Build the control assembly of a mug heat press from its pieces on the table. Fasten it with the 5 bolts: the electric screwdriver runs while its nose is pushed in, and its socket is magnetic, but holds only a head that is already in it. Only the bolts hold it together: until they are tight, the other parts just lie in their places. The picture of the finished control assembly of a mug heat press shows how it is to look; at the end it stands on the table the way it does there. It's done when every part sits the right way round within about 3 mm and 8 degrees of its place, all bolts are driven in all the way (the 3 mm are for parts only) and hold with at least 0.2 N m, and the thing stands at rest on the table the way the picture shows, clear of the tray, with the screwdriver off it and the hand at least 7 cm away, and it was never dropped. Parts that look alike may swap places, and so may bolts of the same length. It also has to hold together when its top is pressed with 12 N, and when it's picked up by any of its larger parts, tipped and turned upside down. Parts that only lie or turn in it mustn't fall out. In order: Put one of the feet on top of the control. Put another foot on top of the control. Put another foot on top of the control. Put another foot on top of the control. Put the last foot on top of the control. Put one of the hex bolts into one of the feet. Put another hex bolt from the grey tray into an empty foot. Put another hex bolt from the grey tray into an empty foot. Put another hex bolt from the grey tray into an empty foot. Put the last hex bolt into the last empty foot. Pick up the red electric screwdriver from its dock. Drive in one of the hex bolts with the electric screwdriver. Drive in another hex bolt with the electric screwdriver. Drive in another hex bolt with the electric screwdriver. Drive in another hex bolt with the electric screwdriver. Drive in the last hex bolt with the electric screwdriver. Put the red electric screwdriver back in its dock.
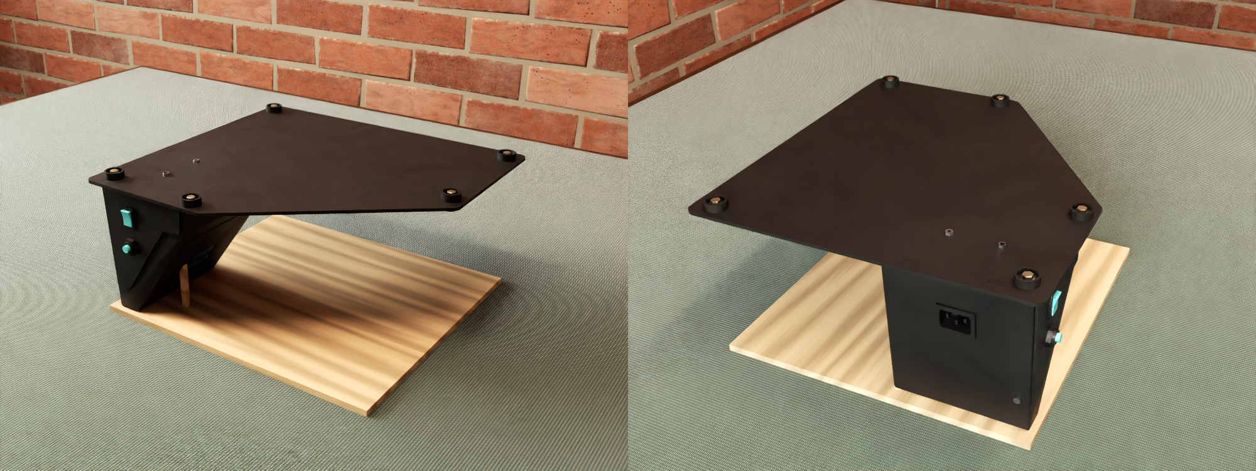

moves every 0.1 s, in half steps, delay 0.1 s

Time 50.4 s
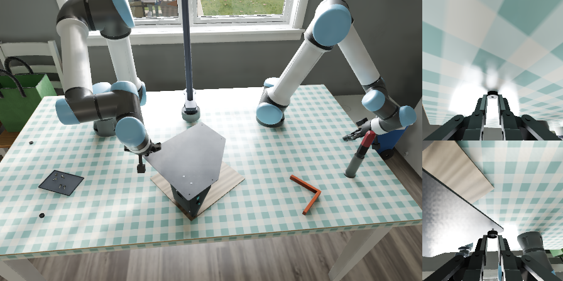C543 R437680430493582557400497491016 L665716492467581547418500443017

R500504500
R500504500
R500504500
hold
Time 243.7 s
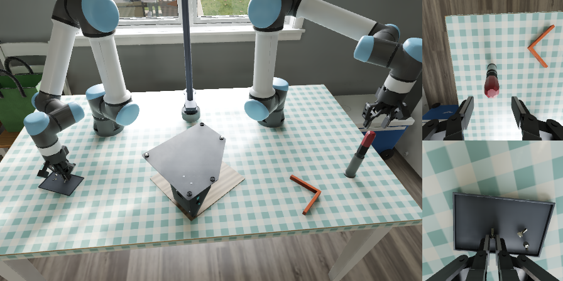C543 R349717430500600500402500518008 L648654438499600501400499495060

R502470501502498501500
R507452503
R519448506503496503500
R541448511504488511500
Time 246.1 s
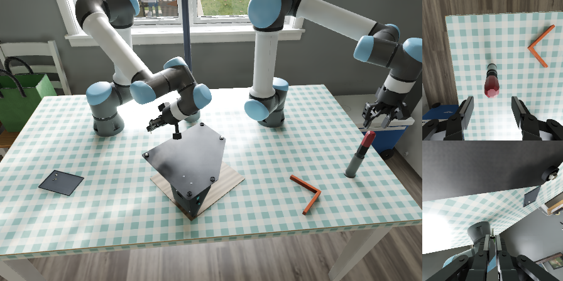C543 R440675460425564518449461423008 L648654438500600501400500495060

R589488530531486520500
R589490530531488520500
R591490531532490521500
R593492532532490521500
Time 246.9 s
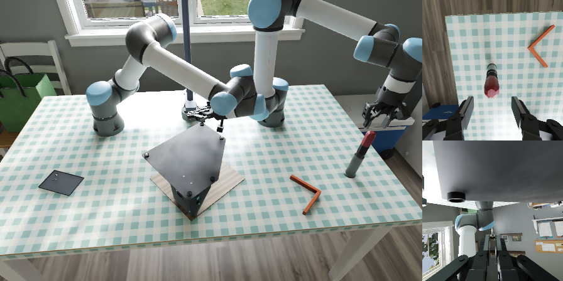C543 R480669474408532523473490404008 L648654438500600501400500495060

R546526515515498511500
R525530509508500506500
R508532501
R501524498
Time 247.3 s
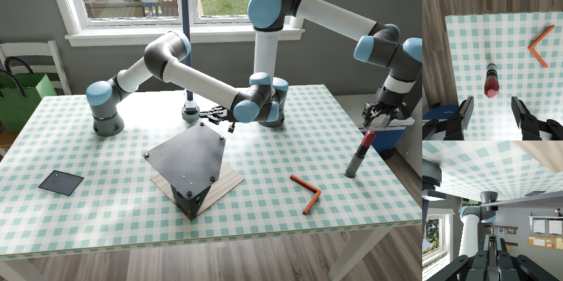C543 R491672478405522523476500403008 L648654438499600501400500495060

R501516498
hold
hold
hold
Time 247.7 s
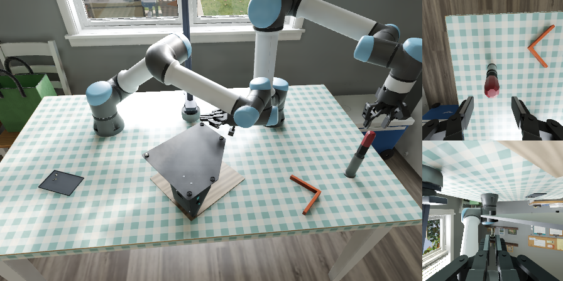C543 R491676478405522524475500403008 L648654438499600501400499495060

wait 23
R500504500502500501500
R498506499503500499500
R498506499
R500504500
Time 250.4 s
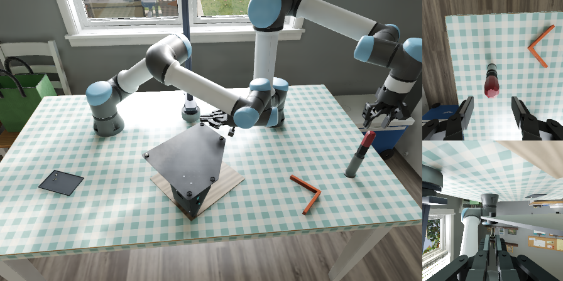C543 R491677477405522524475501403008 L648654438499600501400499495060

R500504500
R500506500
R500506500
R500504500
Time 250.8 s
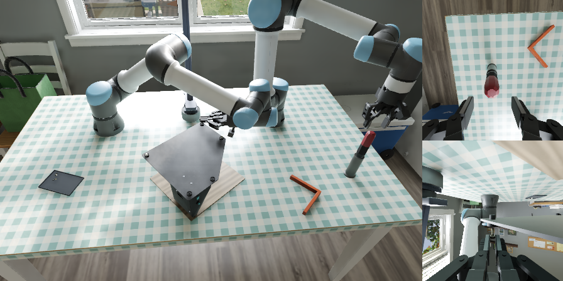C543 R491678477406522524475501403008 L648654438499600501400499495060

hold
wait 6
R500502500
hold
R500504500
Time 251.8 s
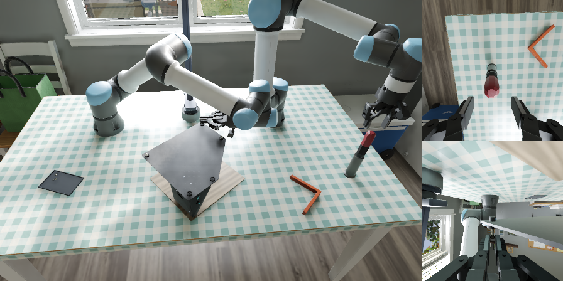C543 R491678477406522524475501403008 L648654438499600501400499495060

hold
R500502500
R500502500
R500504500
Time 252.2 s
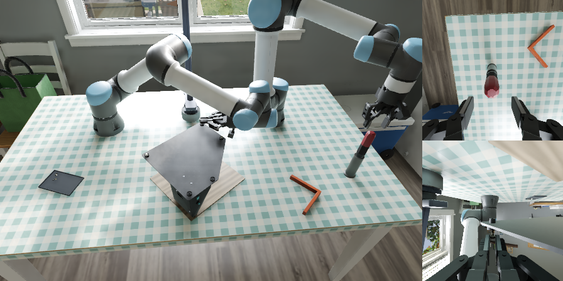C543 R491679477406522524475501403008 L648654438499600501400499495060

R500504500
hold
R500502500
R500504500
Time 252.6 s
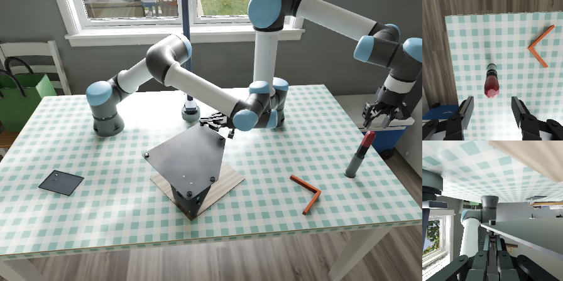C543 R491680477406522524475501403008 L648654438499600501400499495060

R500504500
R500504500
hold
R500504500
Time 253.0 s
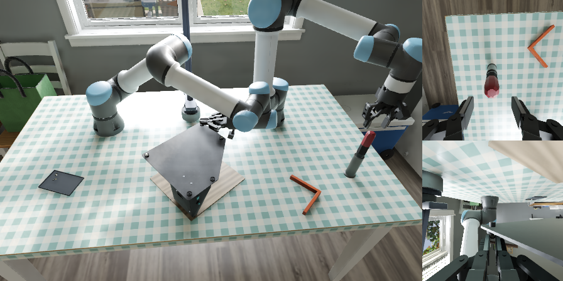C543 R491680477406522524475501403008 L648654438499600501400499495060

hold
R500502500
R500502500
R500504500
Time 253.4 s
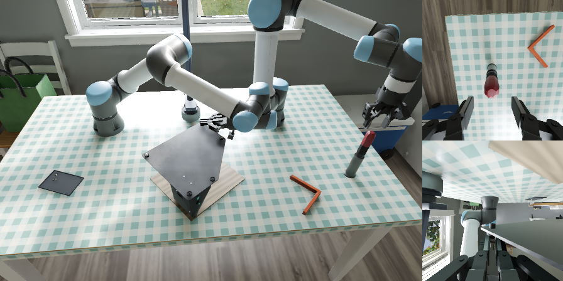C543 R491681477406522524475501403008 L648654438499600501400499495060

hold
R500504500
hold
hold
hold
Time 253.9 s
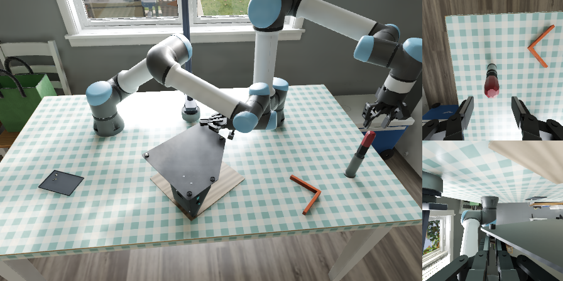C543 R491681477405522524475501403008 L648654438499600501400499495060

R500502500
hold
hold
hold
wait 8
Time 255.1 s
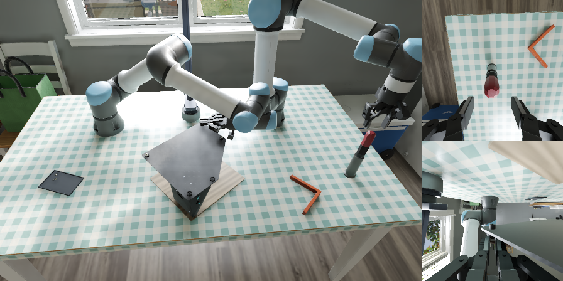C543 R491681477406522524475501403008 L648654438499600501400499495060

hold
hold
hold
hold
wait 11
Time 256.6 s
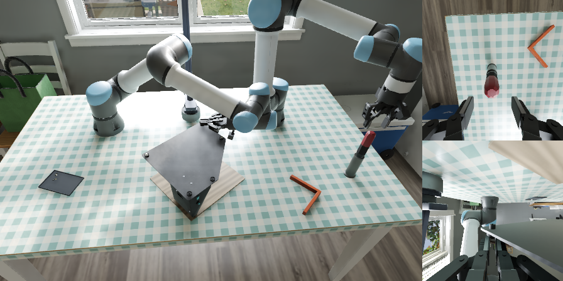C543 R491681477406522524475501403008 L648654438499600501400499495060

hold
R500502500500500500516
hold
hold
hold
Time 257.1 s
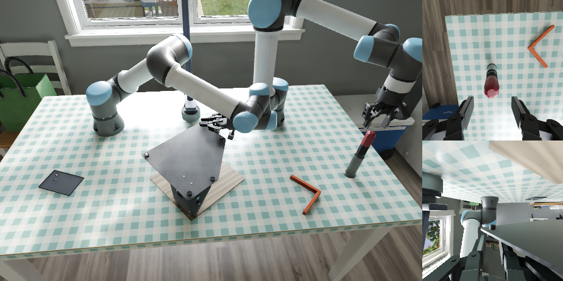C543 R491681477405522524475501403024 L648654438499600501400499495060

R500498500
R500484500
R496468500
R475464493493502497500
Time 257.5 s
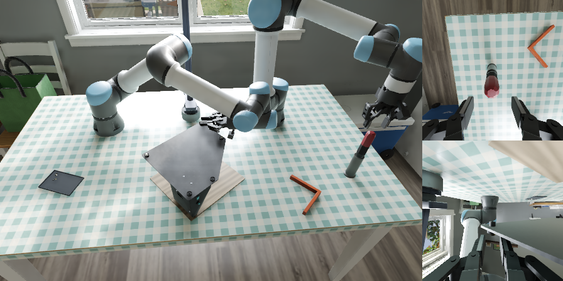C543 R491679477406522524475501403024 L648654438499600501400499495060

R453468484485504495500
R437478479476506494500
R431488479470508494500
R432492477467508490500
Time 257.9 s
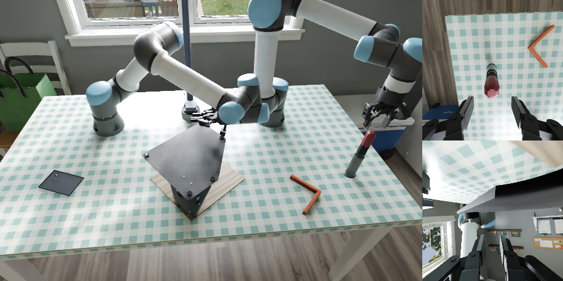C543 R479673474407528525472489405024 L648654438499600501400499494060

R432494477465510489503
R432496477464512489503
R432498477464512489495
R433498478466512488500
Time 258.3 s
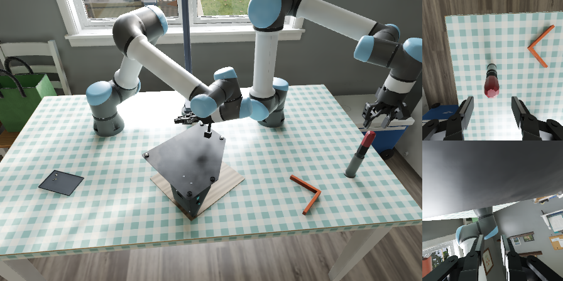C543 R464672469412540523462467413021 L648654438499600501400499495060

R433498478466514488500
R433500478466516488500
R434504476468516488500
R434506476470516489500
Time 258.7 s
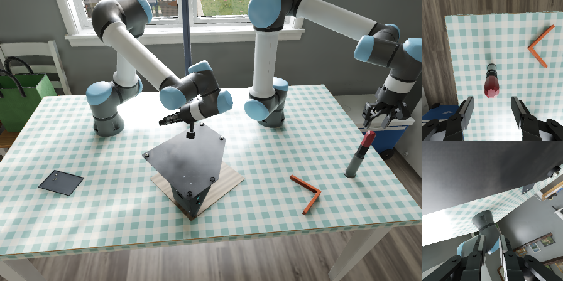C543 R449673464418553522449451429022 L648654438499600501400499495060

R433508478470518489497
R433508478468518488500
R433510479468520488500
R435510478470520489500
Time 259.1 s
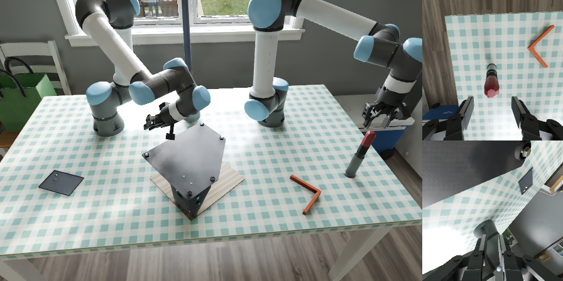C543 R434675459426564520436441450019 L648654438499600501400499495060

R433512478472522488500
R433512478472522488500
R432512477472522488497
R434512476472524488500
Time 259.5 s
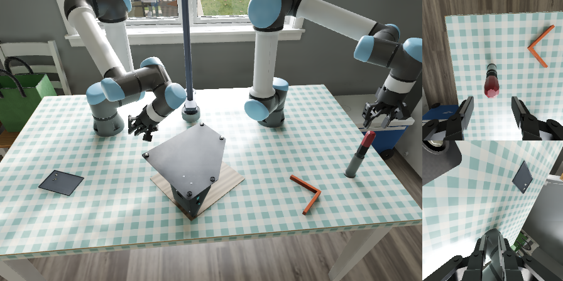C543 R419678455435574518425439475019 L648654438499600501400499495060

R434514476474524489496
R433514478475524487500
R433514478475526487500
R434516476477526488500
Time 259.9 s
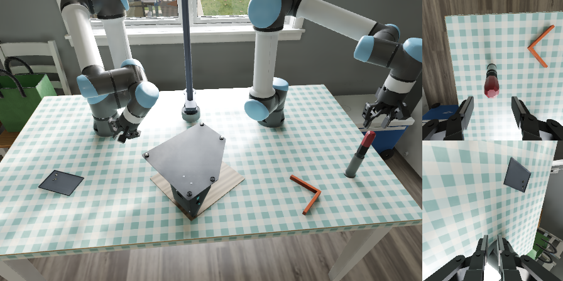C543 R404681450445582515417445502015 L648654438499600501400499495060

R434516476477528488500
R435516478480528487500
R438518477480528487497
R440520478481528488500
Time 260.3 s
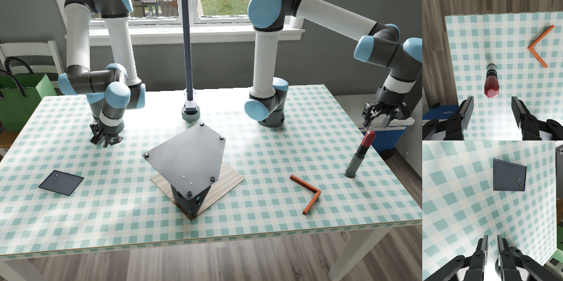C543 R389685445457590513415456528014 L648654438499600501400499495060

R438520477481528488500
R436522477481530488500
R435524478484530487500
R437526479485530485500
